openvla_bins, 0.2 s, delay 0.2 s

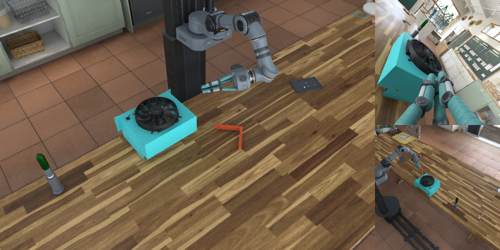R 75 -162 1518, -97 25 -4, -14 -67 -73, 8. Base. Camera 1205, -4 -69 -72

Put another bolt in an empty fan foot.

128 128 128 128 128 128 12 127 123 128
